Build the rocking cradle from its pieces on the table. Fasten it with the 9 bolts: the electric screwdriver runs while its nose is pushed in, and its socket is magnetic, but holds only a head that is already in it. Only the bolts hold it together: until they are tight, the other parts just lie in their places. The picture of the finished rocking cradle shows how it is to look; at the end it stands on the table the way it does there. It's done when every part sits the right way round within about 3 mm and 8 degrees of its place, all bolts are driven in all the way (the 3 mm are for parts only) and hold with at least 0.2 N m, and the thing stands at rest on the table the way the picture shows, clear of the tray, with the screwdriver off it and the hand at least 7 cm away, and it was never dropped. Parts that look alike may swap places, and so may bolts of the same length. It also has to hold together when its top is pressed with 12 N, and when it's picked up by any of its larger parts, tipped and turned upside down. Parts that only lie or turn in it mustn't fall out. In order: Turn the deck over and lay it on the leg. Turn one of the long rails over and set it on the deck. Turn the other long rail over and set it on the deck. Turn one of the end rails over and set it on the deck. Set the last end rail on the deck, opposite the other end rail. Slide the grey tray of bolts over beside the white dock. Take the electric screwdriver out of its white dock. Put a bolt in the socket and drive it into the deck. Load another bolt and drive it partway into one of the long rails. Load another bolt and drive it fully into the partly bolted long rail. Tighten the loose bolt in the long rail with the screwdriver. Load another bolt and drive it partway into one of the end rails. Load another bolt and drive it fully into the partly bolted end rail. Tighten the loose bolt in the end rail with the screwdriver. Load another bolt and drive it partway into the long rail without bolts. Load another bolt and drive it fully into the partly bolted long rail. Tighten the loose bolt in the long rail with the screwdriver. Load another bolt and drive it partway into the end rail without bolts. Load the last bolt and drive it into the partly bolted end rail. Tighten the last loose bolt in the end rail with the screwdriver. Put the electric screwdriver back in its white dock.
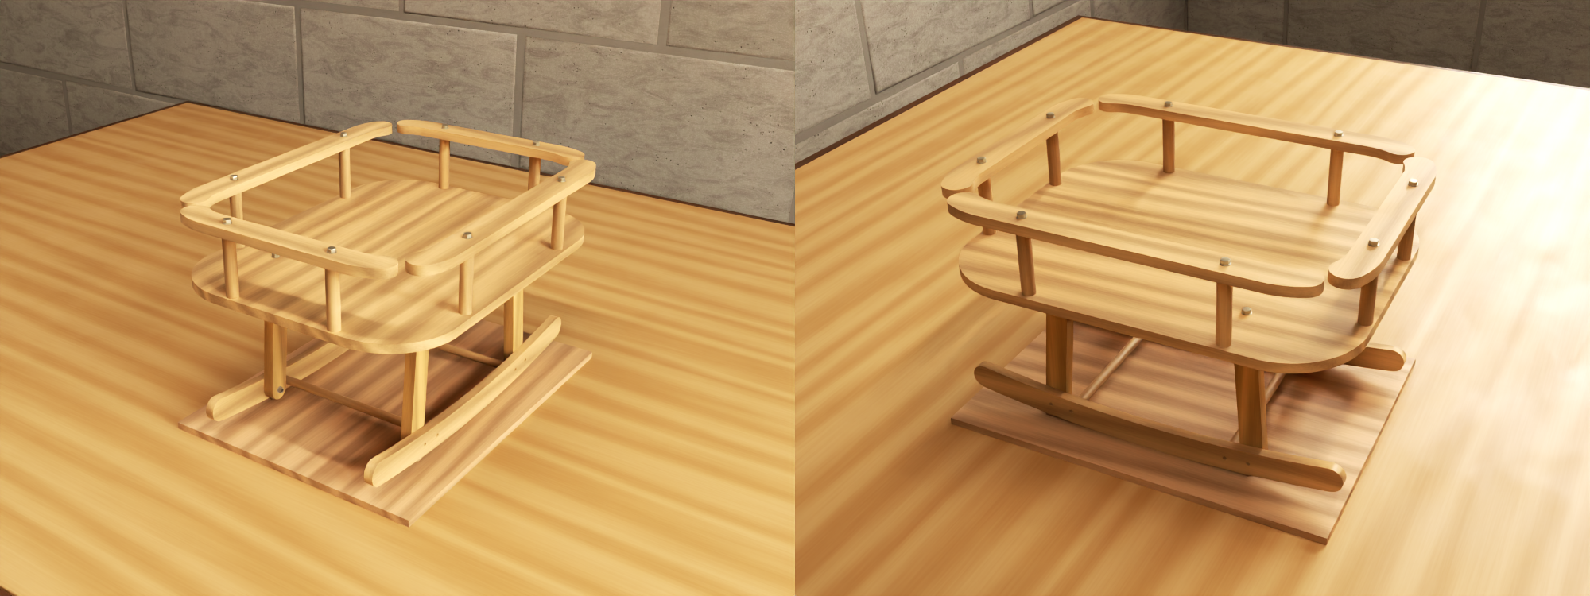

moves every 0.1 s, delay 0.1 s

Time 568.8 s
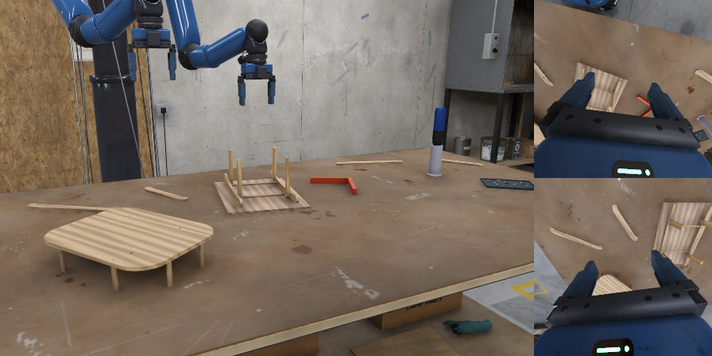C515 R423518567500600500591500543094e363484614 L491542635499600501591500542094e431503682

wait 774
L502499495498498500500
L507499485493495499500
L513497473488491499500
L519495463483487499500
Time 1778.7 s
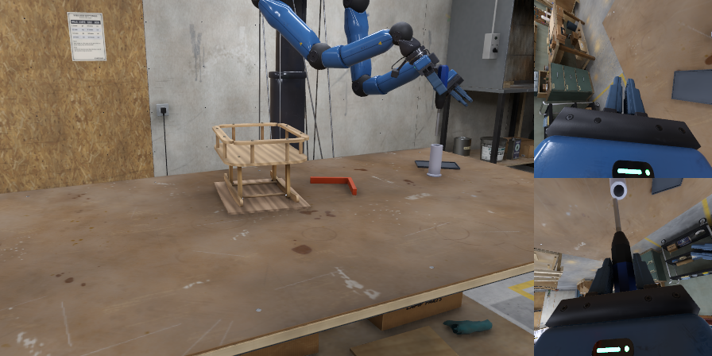C515 R648530631560578483526501597036e551503690 L686544671552557437436575516010e605534767

hold
hold
hold
hold
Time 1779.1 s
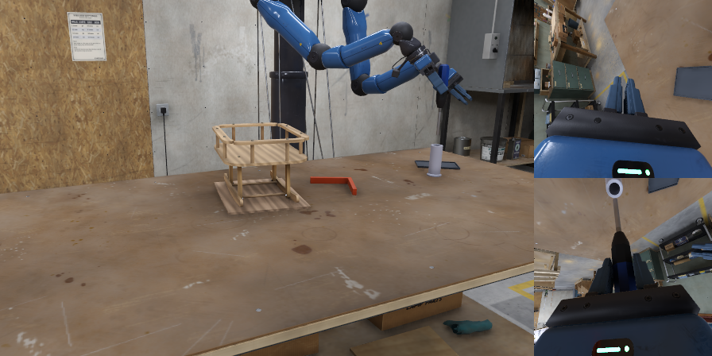C515 R645530629561578484525500597036e550503690 L683543669553557437437576516010e605534766

hold
hold
hold
hold
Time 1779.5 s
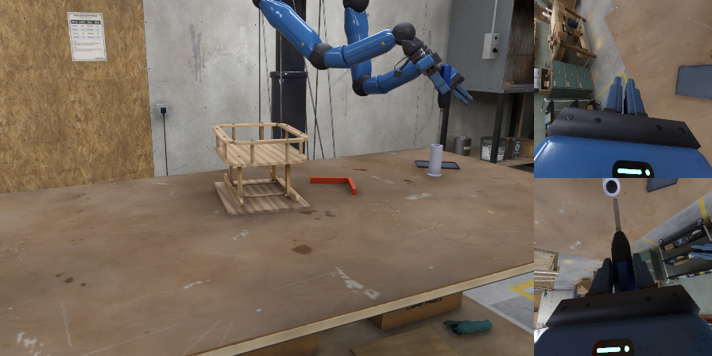C515 R647530631561578484525501597036e551503690 L685543670553557437437576516010e605534767

hold
hold
hold
hold
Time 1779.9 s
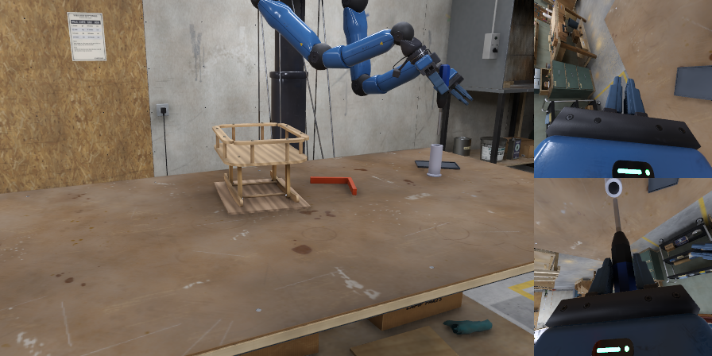C515 R646530630561578484525500597036e550503690 L684543670553557437437576516010e605534767

hold
hold
hold
hold
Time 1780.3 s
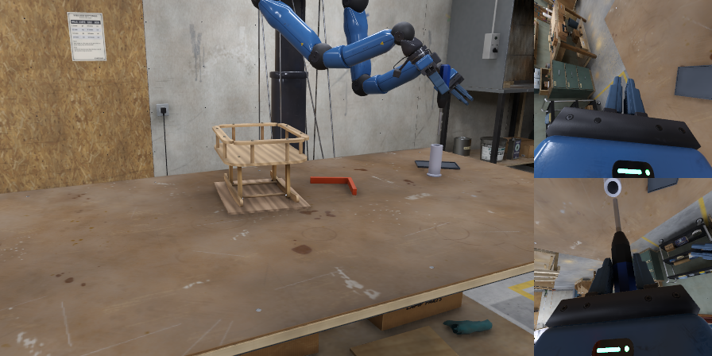C515 R646530630561578484525500597036e550503690 L684543670553557437437576516010e605534767

hold
hold
hold
hold
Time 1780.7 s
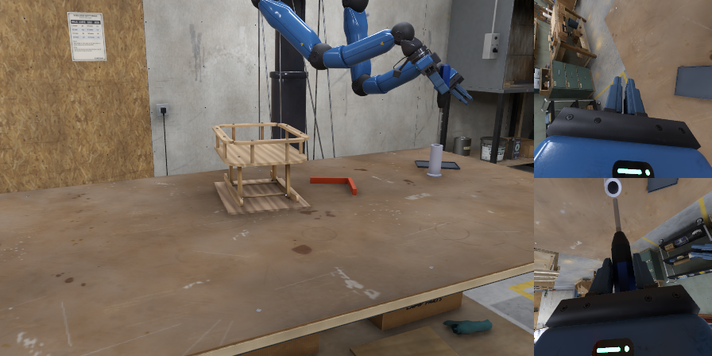C515 R646530630561578484525500597036e550503690 L684543670553557437437576516010e605534767

hold
hold
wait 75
R499505501
R498516501
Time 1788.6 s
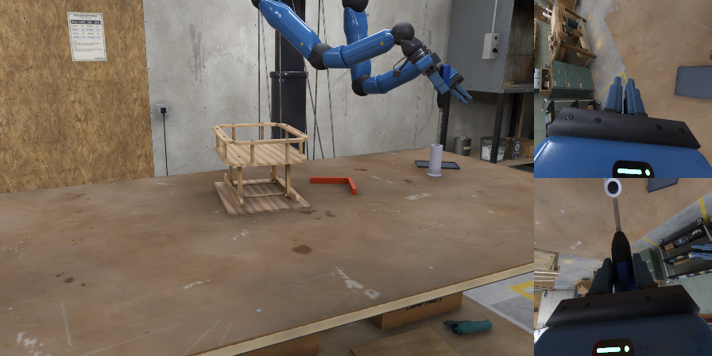C515 R646531630561578484525500597036e550503690 L684543670553557437437576516010e605534767

R498525501
R499528502
R500529502
R500528501
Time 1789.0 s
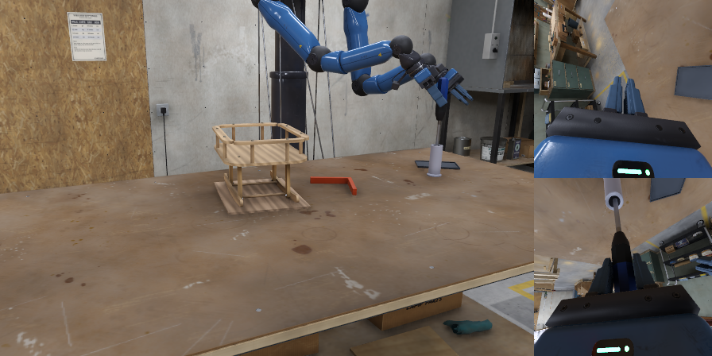C515 R646544631561578484525500597036e549506691 L684543670553557437437576516010e605534767

R500528500
R498529500
R497526500
R498522500
